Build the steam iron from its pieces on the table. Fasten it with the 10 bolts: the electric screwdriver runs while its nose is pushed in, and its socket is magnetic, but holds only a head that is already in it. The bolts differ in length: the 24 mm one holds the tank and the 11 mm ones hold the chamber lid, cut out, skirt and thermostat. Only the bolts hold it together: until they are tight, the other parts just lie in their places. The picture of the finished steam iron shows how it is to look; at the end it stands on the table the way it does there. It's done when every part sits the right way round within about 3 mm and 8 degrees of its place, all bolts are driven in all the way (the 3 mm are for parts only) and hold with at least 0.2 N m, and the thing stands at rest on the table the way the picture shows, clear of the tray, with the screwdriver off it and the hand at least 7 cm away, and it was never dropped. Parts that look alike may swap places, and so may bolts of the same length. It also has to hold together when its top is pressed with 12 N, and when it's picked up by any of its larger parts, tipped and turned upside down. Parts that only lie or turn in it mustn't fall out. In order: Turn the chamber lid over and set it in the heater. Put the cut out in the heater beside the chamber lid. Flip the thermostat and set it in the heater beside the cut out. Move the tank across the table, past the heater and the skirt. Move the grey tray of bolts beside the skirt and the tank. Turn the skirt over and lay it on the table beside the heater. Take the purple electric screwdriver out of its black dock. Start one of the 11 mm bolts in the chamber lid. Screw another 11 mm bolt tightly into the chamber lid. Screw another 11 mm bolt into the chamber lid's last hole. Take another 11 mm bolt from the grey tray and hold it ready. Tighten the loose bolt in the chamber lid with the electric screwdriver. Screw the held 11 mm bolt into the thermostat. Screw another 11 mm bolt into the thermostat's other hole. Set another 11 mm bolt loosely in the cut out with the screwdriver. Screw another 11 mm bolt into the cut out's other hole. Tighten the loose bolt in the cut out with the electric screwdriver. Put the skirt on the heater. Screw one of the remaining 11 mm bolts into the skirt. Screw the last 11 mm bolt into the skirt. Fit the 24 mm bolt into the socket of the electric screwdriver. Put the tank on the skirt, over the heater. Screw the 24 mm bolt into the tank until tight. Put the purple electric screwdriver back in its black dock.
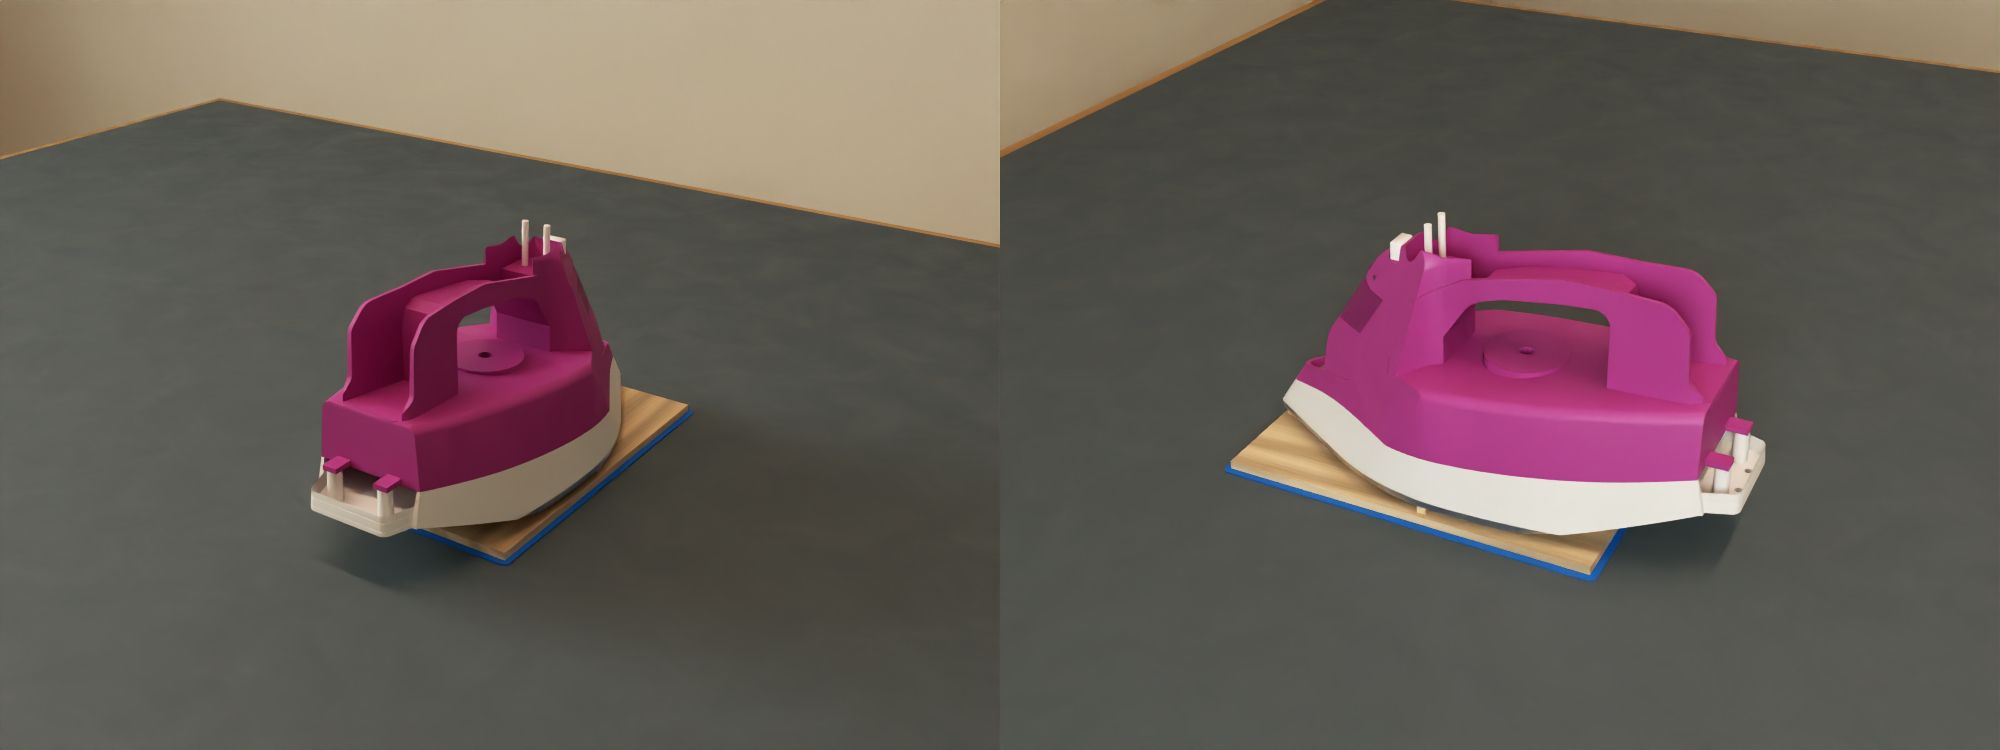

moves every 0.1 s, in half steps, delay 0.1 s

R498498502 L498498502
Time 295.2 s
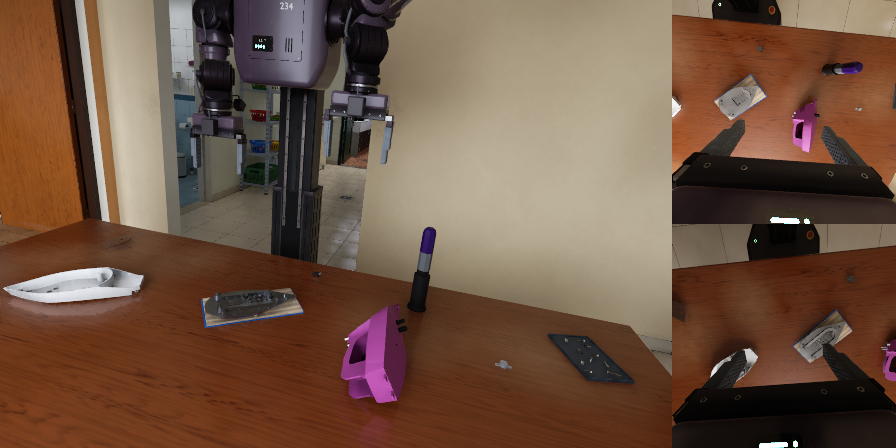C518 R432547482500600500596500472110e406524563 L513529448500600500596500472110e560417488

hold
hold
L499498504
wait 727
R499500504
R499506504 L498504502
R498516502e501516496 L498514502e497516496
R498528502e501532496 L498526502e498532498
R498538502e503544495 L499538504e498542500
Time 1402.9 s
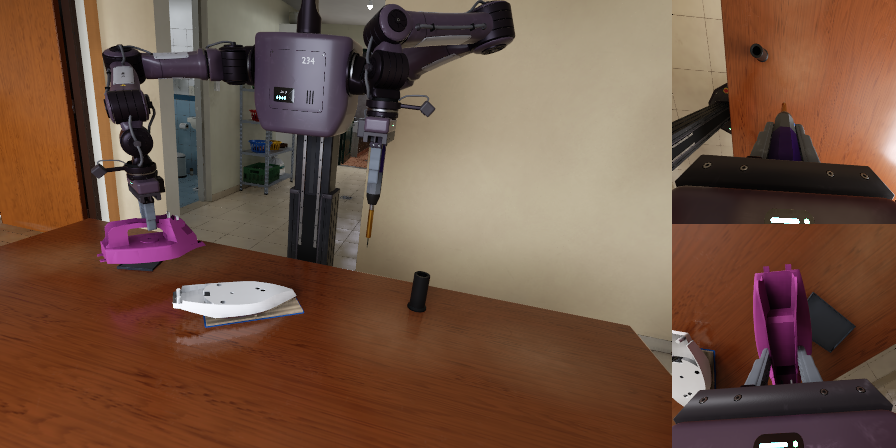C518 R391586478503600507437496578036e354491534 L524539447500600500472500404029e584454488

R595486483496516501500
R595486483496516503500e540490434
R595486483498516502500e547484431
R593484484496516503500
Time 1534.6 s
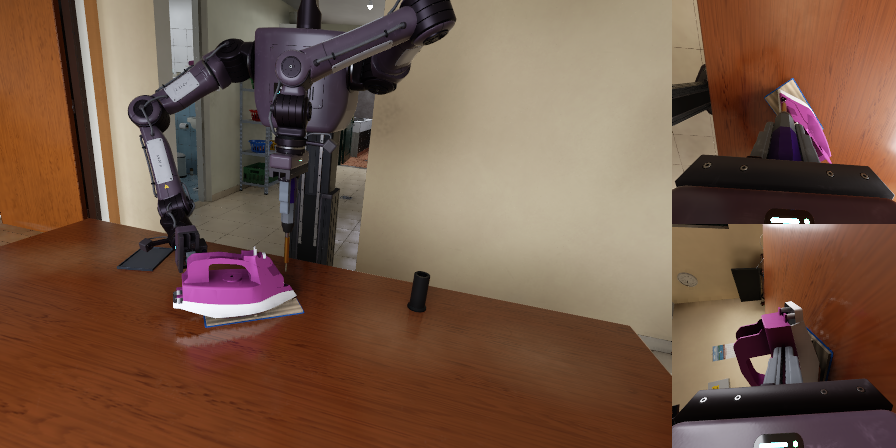C518 R430603447553526419486597522004e367522537 L479562455500600500472500404029e543456463

L501512504
L503520504
L503524504
L503524504
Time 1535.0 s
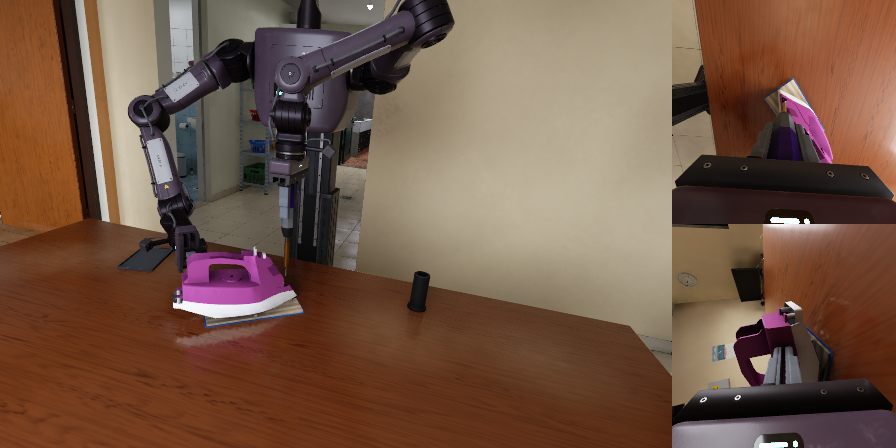C518 R430603447553526419486597522004e367522537 L479565455500600500472500404029e542457462

L503524504
L503522504
L503518504e490508497
L501510504
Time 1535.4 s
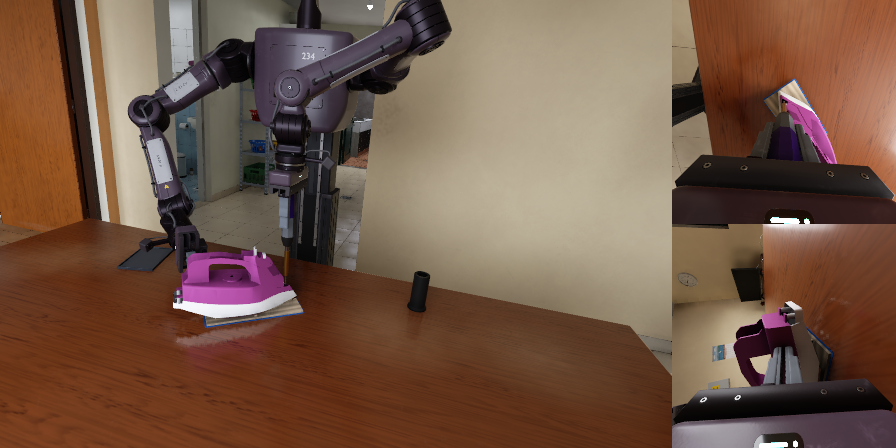C518 R430603447553526419486597522004e367522537 L479571456500600500472500404029e541461461

L500504502
L502504502
L502504502
hold
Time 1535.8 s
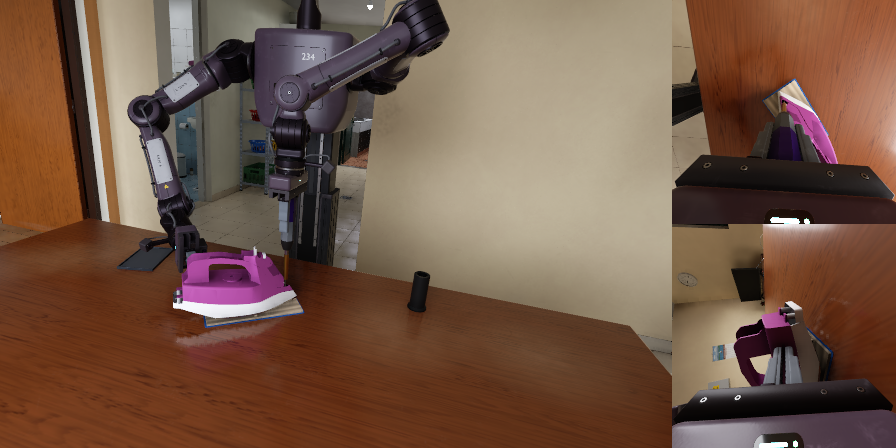C518 R430603447553526419486597522004e367523538 L479573456500600500472500404029e540462461

hold
hold
hold
L502498502
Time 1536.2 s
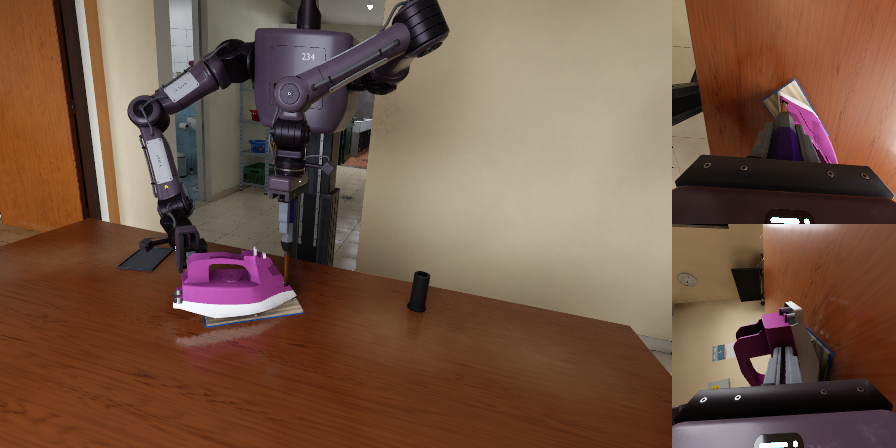C518 R430603447553526419486597522004e367523538 L479573456500600500472500404029e540462461

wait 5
L500498502
L500500502
L502502502
L502504502
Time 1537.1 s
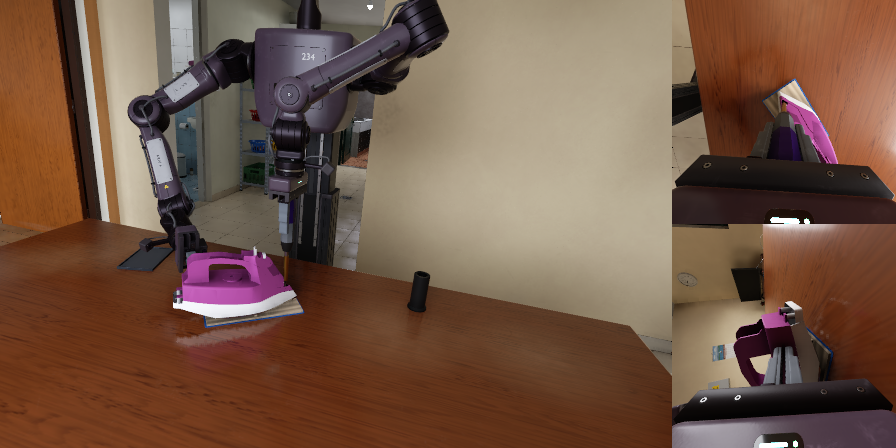C518 R430603447553526419486597522004e367523538 L479574456500600500472500404029e540462461

L502506502
L502506502
L502504502
hold
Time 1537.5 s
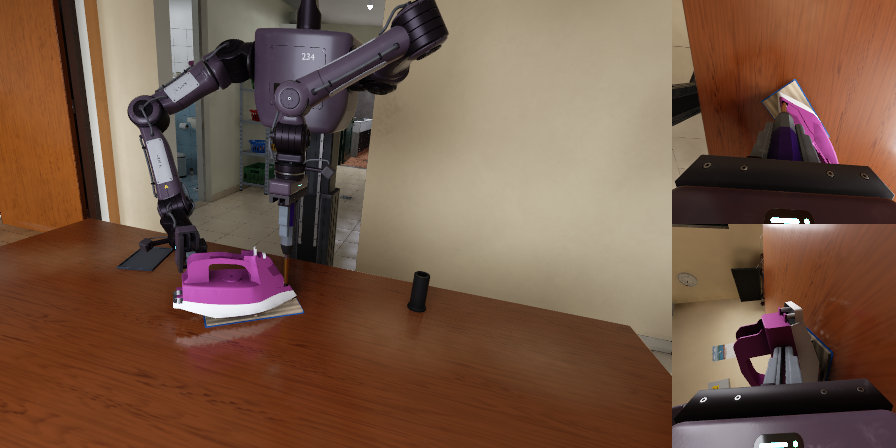C518 R430603447553526419486597522004e367523538 L479576456500600500472500404029e540463460

L500500502
L500502502
L502502502
L502500502
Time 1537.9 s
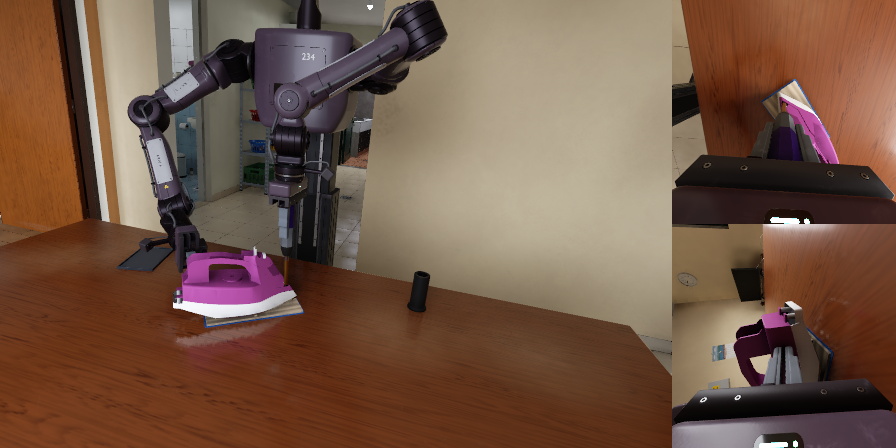C518 R430603447553526419486597522004e367523538 L479577456500600500472500404029e539464460

L502502502
hold
hold
hold
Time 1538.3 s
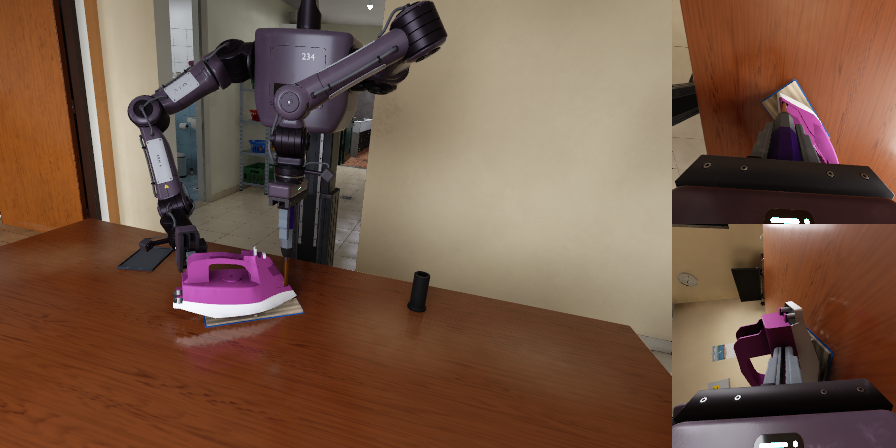C518 R430603447553526419486597522004e367523538 L479577455500600500472500404029e539464460

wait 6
L502502502
L502504502
L502506502
L502506502
L502508502
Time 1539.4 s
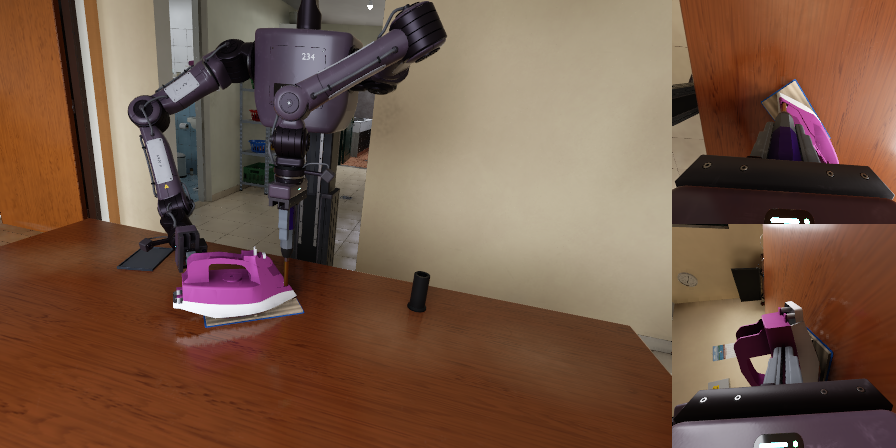C518 R430603447553526419486597522004e367523537 L479578455500600500472500404029e539465460

hold
hold
hold
hold
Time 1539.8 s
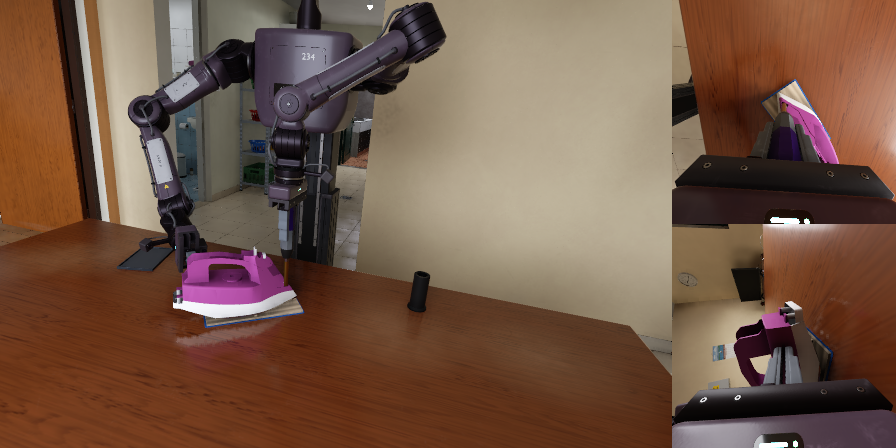C518 R430603447553526419486597522004e367523537 L479578455501600500472500404029e539465460

L502506502
hold
hold
hold
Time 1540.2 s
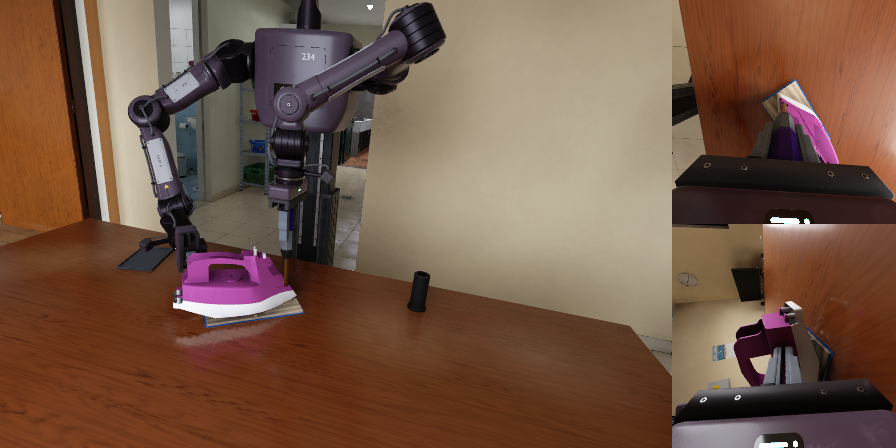C518 R430603447553526419486597522004e367523537 L479578455501600500472500404029e539465460

hold
hold
L502506502
hold
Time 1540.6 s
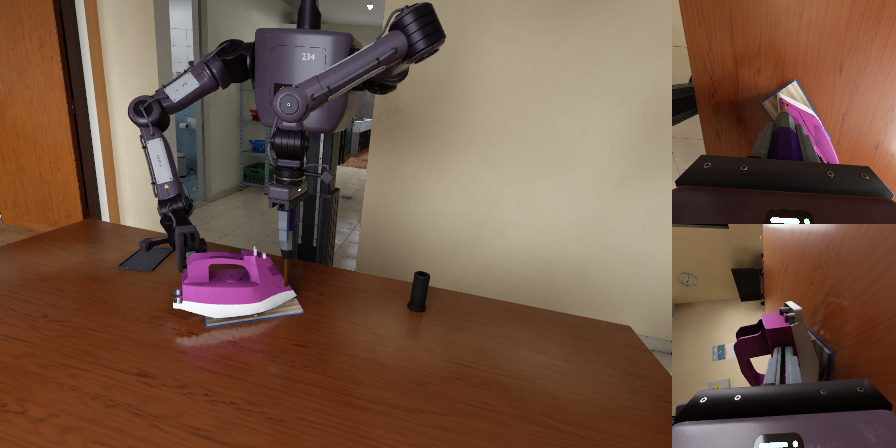C518 R430603447553526419486597522004e367523537 L479578455501600500472500404029e539465460

hold
hold
hold
hold
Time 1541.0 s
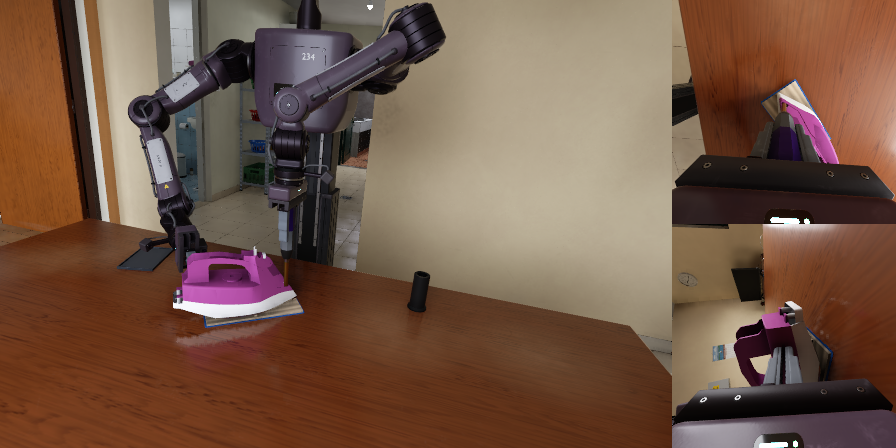C518 R430603447553526419486597522004e367523537 L479578455501600500472500404029e539465460

hold
L502506502
hold
hold
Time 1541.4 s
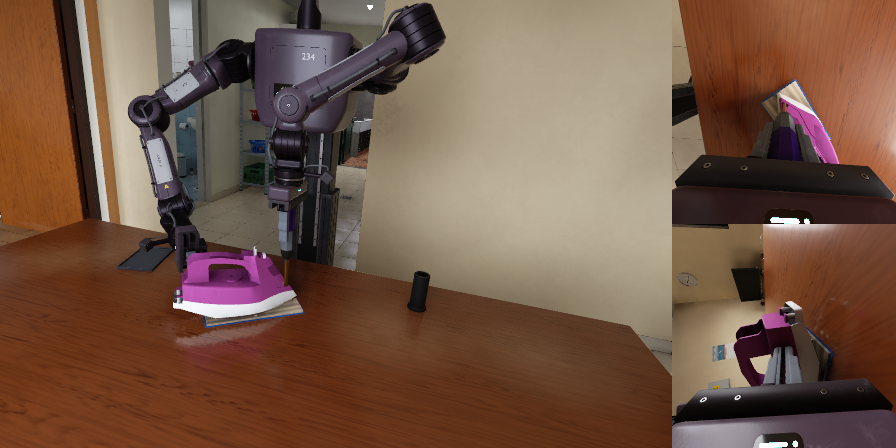C518 R430603447553526419486597522004e367523537 L479579455501600500472500404029e539465460

L502506502
hold
hold
hold
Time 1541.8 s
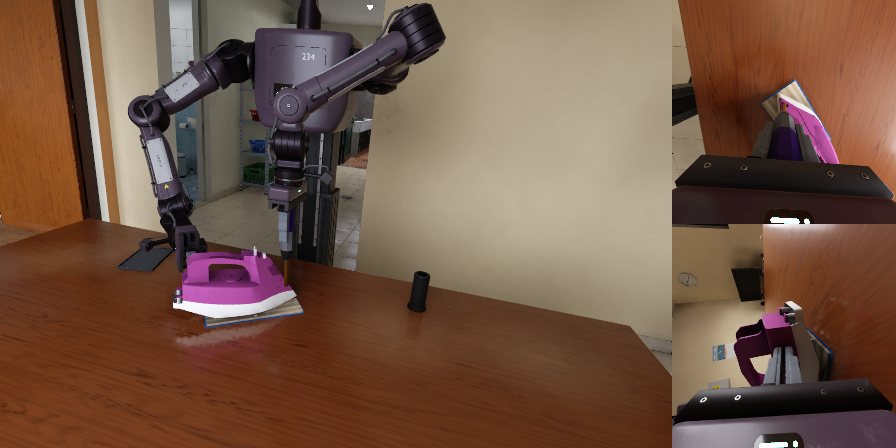C518 R430603447553526419486597522004e367523537 L479579455501600500472500404029e539466460

L502506502
hold
hold
hold
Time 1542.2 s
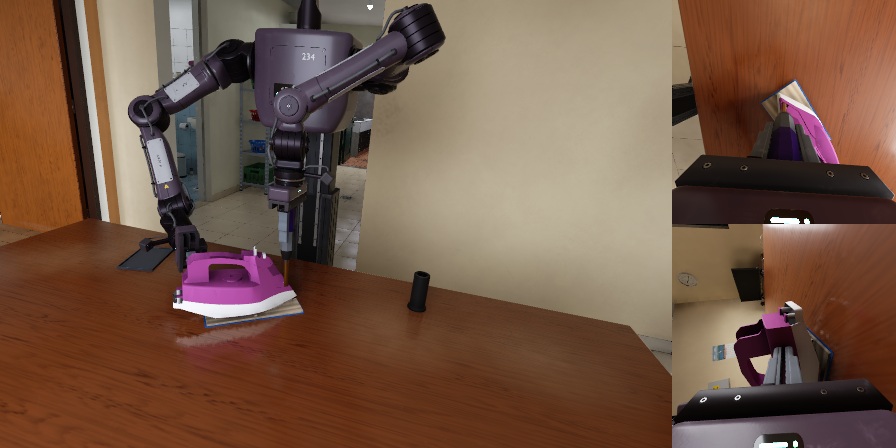C518 R430603447553526419486597522004e367523537 L479579455501600500472500404029e539466460

L502506502
hold
hold
hold
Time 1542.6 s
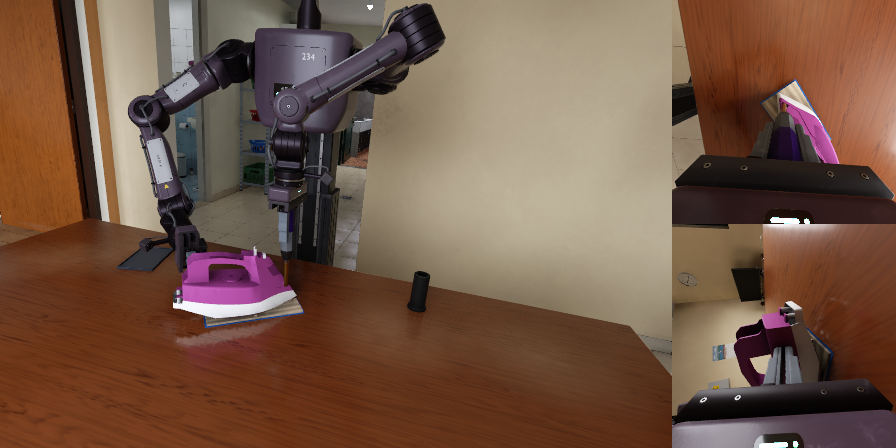C518 R430603447553526419486597522004e367523537 L479579455501600500472500404029e539466460

L502506502
hold
hold
L502506502
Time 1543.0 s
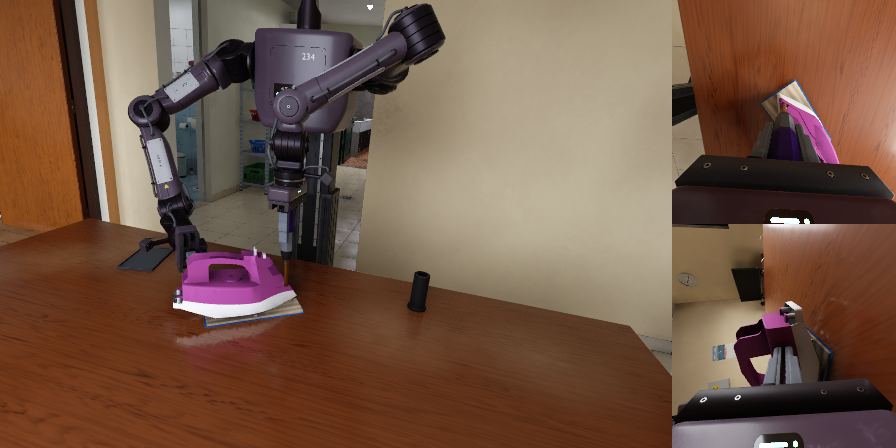C518 R430603447553526419486597522004e367523537 L479579455501600500472500404029e538466460

hold
L502506502
hold
L502506502
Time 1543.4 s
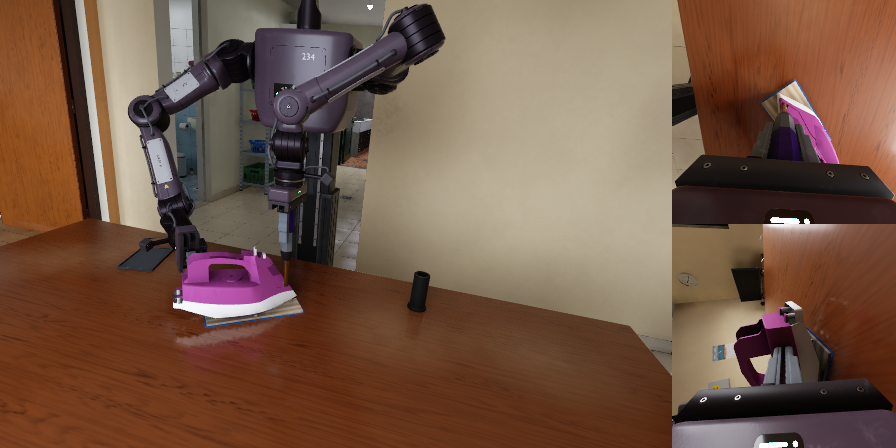C518 R430603447553526419486597522004e367523537 L479579455501600500472500404029e538466460

hold
hold
L503506504
hold
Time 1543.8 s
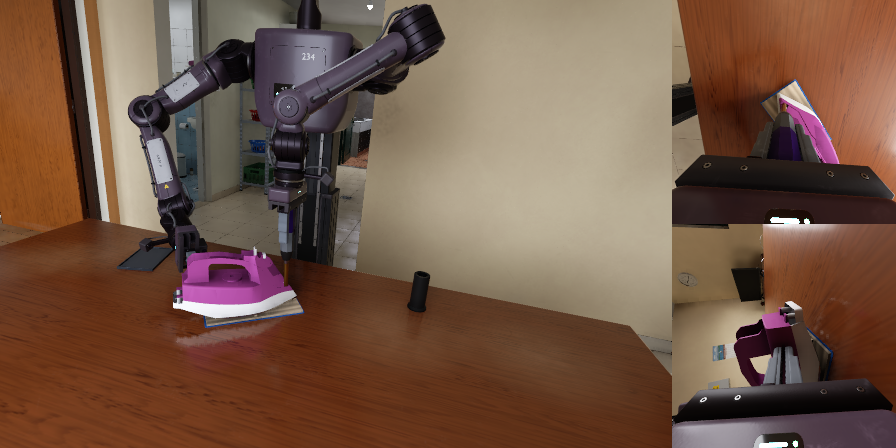C518 R430603447553526419486597522004e367523537 L479579455501600500472500404029e538466460

L502506502
hold
L502506502
hold
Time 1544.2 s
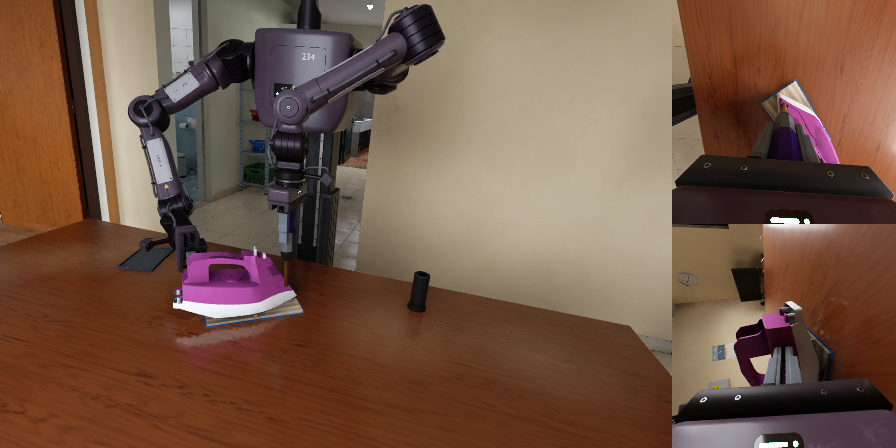C518 R430603447553526419486597522004e367523537 L479579455501600500472500404029e538466460

L502508502
hold
hold
hold
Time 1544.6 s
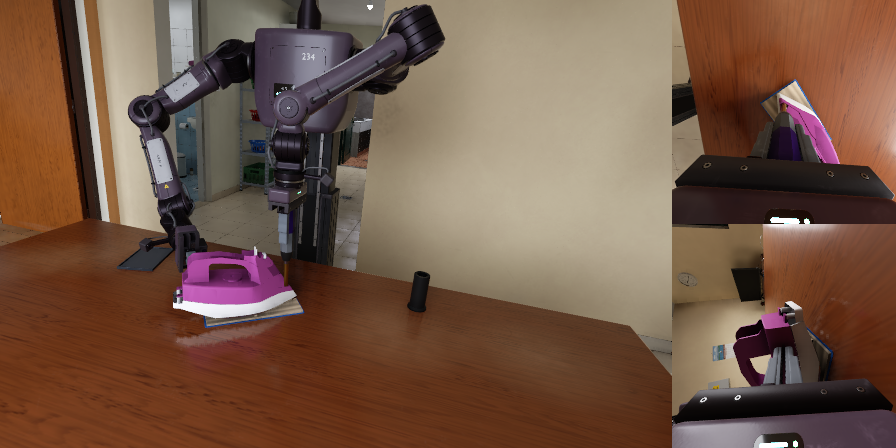C518 R430603447553526419486597522004e367523537 L479580455501600500472500404029e538466460

hold
hold
hold
hold
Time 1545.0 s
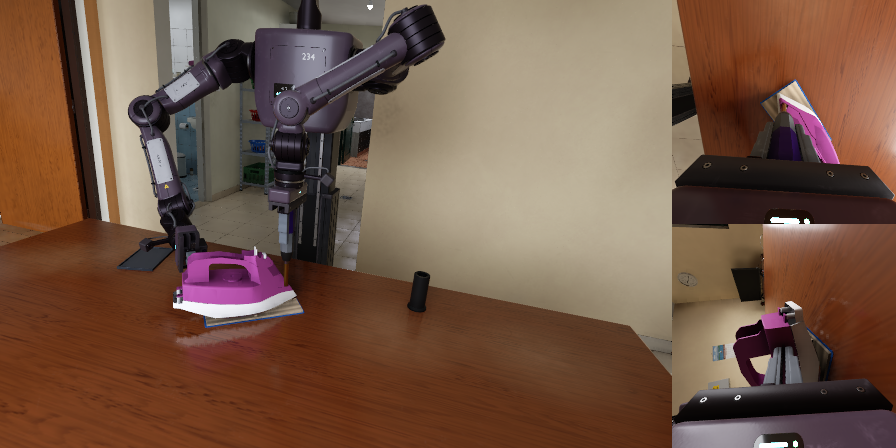C518 R430603447553526419486597522004e367523537 L479580455501600500472500404029e538466460

hold
hold
hold
hold
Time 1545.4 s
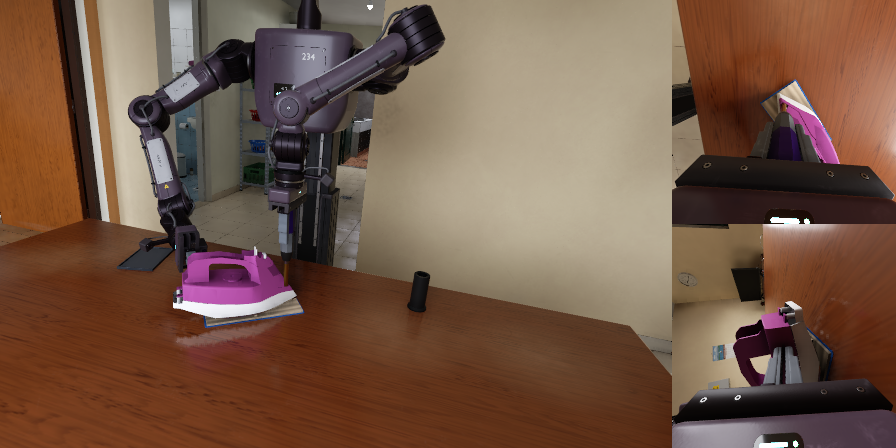C518 R430603447553526419486597522004e367523537 L479580455501600500472500404029e538466460

hold
hold
hold
hold
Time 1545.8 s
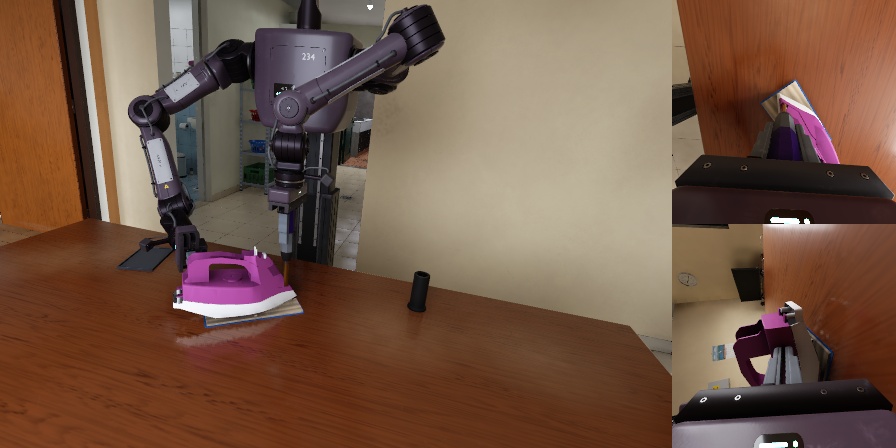C518 R430603447553526419486597522004e367523537 L479580455501600500472500404029e538466460

hold
L502504502
L502502502
L502500502
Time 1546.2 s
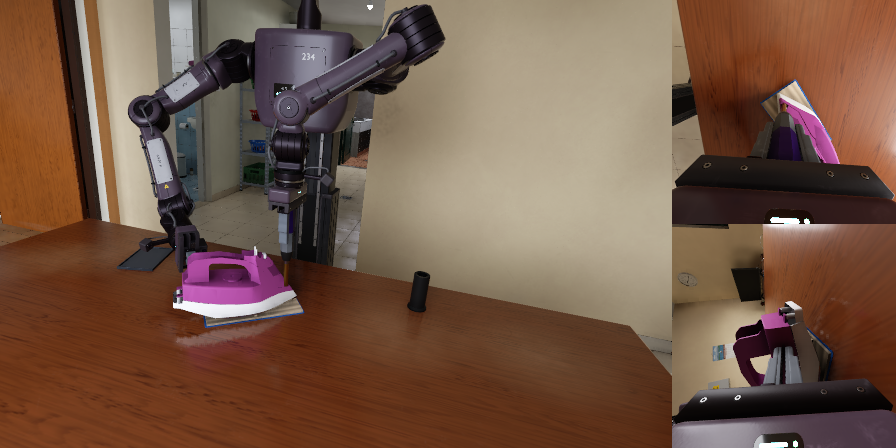C518 R430603447553526419486597522004e367523537 L479580455501600500472500404029e538466460

L502498502
L502498502
L502498502
hold
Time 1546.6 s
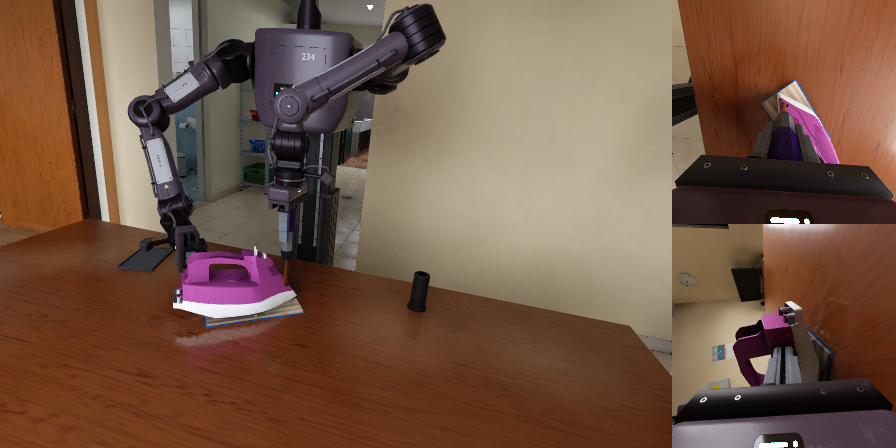C518 R430603447553526419486597522004e367523537 L479579455500600500472500404029e539466460

hold
L500500502
hold
hold
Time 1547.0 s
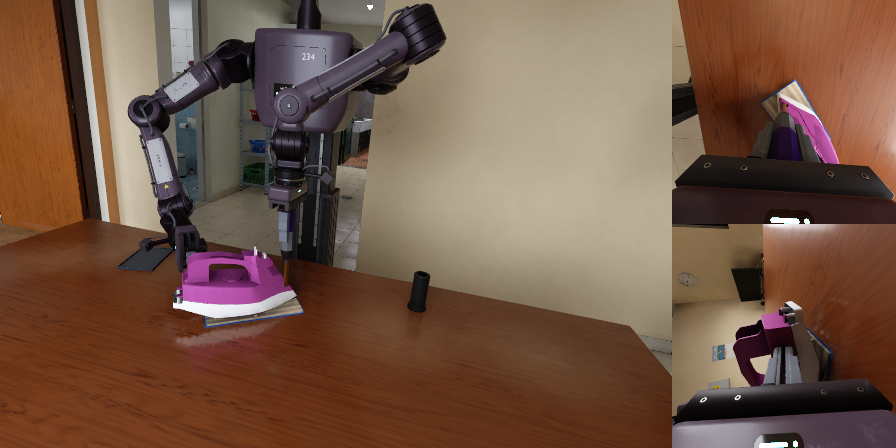C518 R430603447553526419486597522004e367523537 L479579455501600500472500404029e539466460

hold
hold
hold
hold
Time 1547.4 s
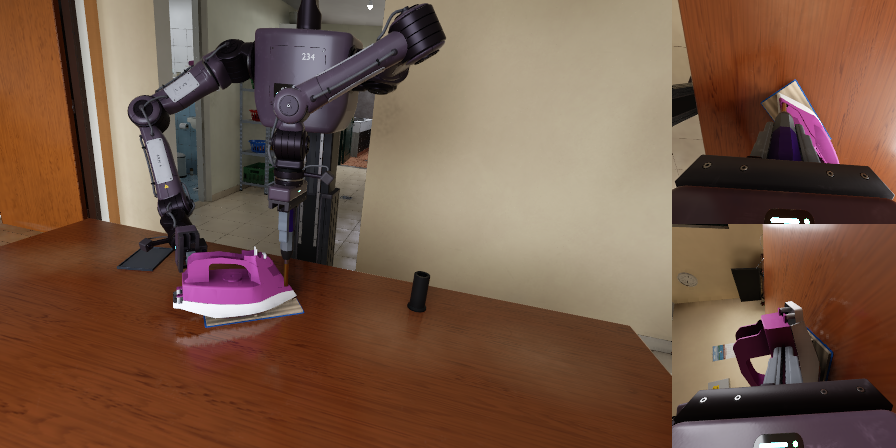C518 R430603447553526419486597522004e367523537 L479579455501600500472500404029e539466460

hold
hold
hold
hold
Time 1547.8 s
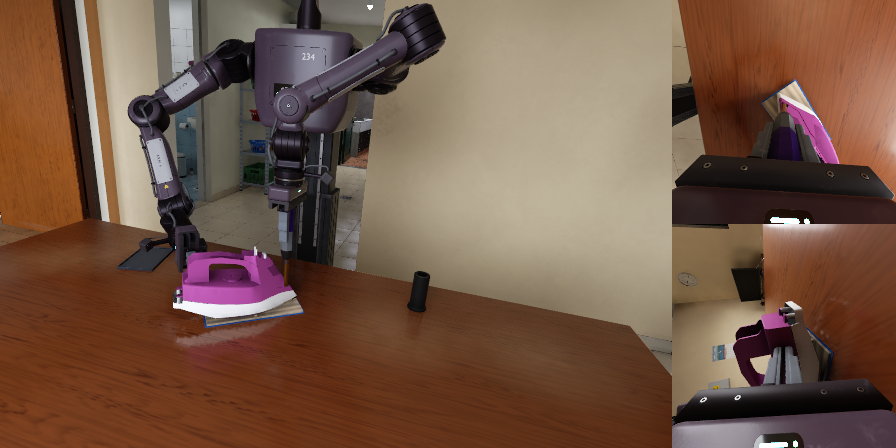C518 R430603447553526419486597522004e367523537 L479579455501600500472500404029e539466460

hold
hold
hold
hold
